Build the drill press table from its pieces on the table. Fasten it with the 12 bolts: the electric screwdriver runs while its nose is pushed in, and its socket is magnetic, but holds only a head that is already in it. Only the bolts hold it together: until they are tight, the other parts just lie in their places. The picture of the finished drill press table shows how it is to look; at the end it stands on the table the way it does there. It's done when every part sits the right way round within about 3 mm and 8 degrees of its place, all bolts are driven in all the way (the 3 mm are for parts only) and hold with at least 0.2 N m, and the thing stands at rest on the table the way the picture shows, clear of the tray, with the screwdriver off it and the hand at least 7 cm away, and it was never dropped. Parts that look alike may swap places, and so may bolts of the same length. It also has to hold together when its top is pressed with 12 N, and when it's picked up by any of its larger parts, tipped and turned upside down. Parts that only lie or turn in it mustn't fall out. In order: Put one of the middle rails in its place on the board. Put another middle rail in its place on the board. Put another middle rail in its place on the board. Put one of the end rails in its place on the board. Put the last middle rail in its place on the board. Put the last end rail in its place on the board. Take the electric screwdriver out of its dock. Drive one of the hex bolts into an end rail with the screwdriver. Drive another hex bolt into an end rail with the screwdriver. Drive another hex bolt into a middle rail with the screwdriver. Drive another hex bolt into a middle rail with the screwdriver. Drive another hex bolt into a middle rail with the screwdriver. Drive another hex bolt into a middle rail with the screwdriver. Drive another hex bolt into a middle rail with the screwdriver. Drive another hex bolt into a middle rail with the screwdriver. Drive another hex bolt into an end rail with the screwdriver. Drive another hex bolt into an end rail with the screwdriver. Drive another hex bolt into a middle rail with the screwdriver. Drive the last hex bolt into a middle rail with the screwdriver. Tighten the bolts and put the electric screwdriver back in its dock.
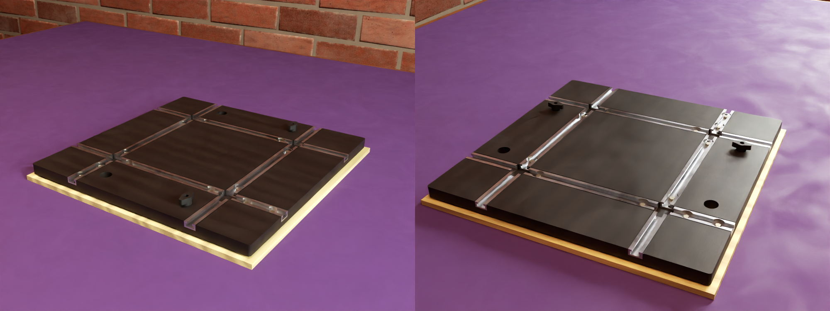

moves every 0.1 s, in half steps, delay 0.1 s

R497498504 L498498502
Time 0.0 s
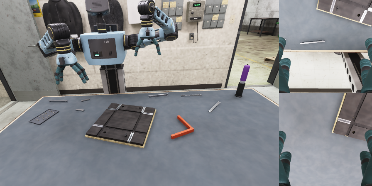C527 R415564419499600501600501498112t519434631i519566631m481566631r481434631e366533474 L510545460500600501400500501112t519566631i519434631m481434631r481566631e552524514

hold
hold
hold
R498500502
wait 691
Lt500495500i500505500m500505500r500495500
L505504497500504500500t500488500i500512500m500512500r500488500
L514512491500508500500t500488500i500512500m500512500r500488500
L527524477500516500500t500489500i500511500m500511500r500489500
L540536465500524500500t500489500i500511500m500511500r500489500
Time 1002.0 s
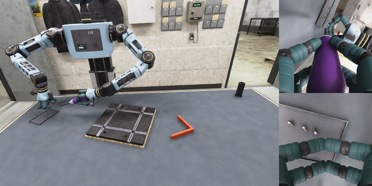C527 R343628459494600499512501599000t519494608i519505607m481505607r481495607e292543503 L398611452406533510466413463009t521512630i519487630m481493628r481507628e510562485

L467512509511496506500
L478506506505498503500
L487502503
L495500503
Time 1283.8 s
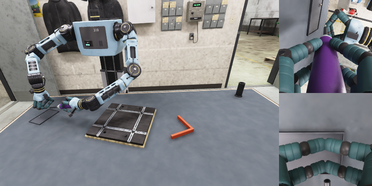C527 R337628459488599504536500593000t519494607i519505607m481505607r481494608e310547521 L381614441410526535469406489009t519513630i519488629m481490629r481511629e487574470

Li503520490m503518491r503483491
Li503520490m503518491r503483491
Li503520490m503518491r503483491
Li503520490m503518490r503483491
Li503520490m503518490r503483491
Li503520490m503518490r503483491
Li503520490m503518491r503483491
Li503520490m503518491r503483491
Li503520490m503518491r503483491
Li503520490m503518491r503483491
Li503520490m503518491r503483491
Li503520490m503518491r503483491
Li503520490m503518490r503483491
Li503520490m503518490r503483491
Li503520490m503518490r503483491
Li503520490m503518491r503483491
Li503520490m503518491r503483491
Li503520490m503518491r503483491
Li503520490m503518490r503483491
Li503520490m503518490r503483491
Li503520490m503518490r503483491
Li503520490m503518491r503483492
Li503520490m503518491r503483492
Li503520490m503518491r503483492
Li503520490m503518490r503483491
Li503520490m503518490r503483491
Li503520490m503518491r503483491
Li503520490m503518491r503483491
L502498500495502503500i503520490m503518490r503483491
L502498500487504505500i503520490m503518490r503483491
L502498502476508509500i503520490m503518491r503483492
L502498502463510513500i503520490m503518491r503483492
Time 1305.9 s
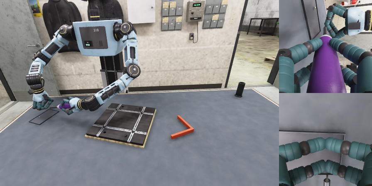C527 R336628459489599506531497595000t519494609i519506608m481505608r481495608e316559526 L381614441410526535480404520009t519513630i519488629m481490629r481511629e486575471

Li503520490m503518491r503483492
R502498502500502500500t500502499r500502499 L506494501498500500500i503520490m503518491r503483492
R502498500498508500500t500499499i500500499m500501499r500499499 L513490499496500497500i503520490m503518491r503483492
R502498500498518500500t500496500i500504500m500505500r500496500 L522482492493502494500i503520490m503518490r503483491
R502496498496530501500t500496501i500505501m500506501r500495501 L533474487489502492500i503520490m503518490r503483491
R503496495496542501500t500497501i500504501r500496501 L545462479484504487500i503520490m503518491r503483492
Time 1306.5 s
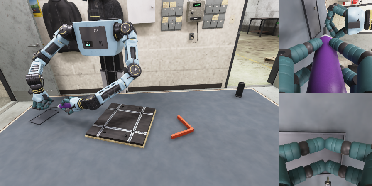C527 R336628459490599506535498594000t519492608i519507608m481507608r481493608e316559526 L382613441411528535478405521009t519513630i519488629m481490629r481511629e488574470

R504496493494552501500 L559454473481504482500i503520490m503518491r503483492
R504496493494562501500 L568446469478506477500i503520490m503518491r503483492e567452465
R504494493494568501500r500499500 L574440469476506477500i503520490m503518490r503483491
R504494493494570501500 L574438467475508474500i503520490m503518490r503483491
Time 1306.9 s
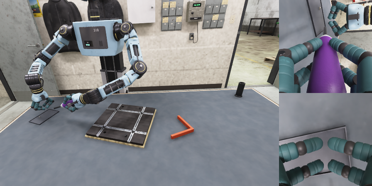C527 R337627457491599506559500581005t519489609i519511609m481511609r481490609e317560526 L391607437415540533470410531009t519513630i519488629m481490629r481511629e497569466

R504494491494570501500 L574438467473510472500i503520490m503518490r503483491
R504496491494570501500 L574440467473510472500i503520490m503518491r503483492
R502498490494570499500 L576440467474512470500i503520490m503518491r503483492
R502498490496572499500 L578442467474512470500i503520490m503518491r503483492
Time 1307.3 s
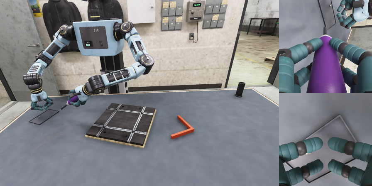C527 R338627455493600506586503551005t519489609i519511609m481511609r481489609e319562525 L403598431424558529458422546009t519513630i519488629m481490629r481511629e507560461

R504498491496572499500 L578444467472514468500i503520490m503518490r503483491
R504498491496572499500 L581448466472516466500i503520490m503518490r503483491
R504498491496570499500 L581450464471518463500i503520490m503518491r503483491
R504498491496570499500 L582454462471518461500i503520490m503518491r503483491
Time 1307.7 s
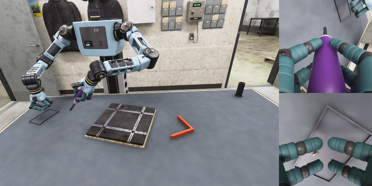C527 R338627453496600506599503511005t519489609i519511609m481511609r481489609e321565525 L416590425438575524449439561009t519513630i519488629m481490629r481511629e513550458

R502498490498570500500 L580458462472520459500i503520490m503518491r503483492e505446477
R504500491498572500500 L580466462472522457500i503520490m503518491r503483492
R502500492498572500500 L580472460473522455500i503520490m503518491r503483491
R504500493498572500500 L580482462475522454500i503520490m503518491r503483491
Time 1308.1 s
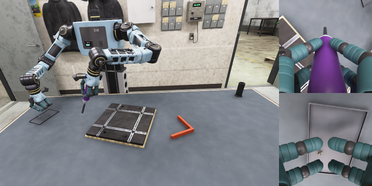C527 R338626451499600505596502471005t519489609i519511609m481511609r481489609e324567524 L430584418459590516446462575009t519513630i519488629m481490629r481511629e516542455

R504500491498570498500 L577488463477522454500i503520490m503517491r503483491
R504502491500568498500 L570496468480522457500i503520490m503517491r503483491
R504506491500566498500 L559504472483520462500i503519490m503517491r503483491
R502512492500558498500 L546512477486516470500i503519490m503517491r503483491
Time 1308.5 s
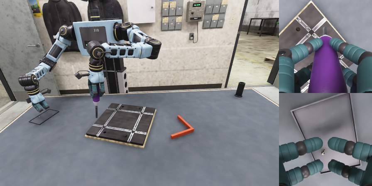C527 R339627449502600505576502435005t519489609i519511609m481511609r481489609e326569524 L444582412484598506449486585008t519513630i519488629m481490629r481511629e515537453

R503518495500548498500 L532520484490512478500i503519490m503517491r503483491
R500522498500536500500 L520524490493508484500i503519490m503517491r503483491
R502526500500522500500 L509526496i503519490m503517491r503483491
R500526502 L504522499i503519490m503517491r503483491
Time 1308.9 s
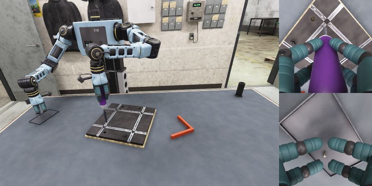C527 R339630447505600505553501415005t519489609i519511609m481511609r481489609e329571523 L450586408499600501455499589008t519513630i519488629m481490629r481511629e514536452

R500522502 L502518502i503519490m503517491r503483491
R500514502 L500510502i503519490m503517491r503482491
L500504502i503519490m503517491r503482491
R500502502 Li503519490m503517491r503483491
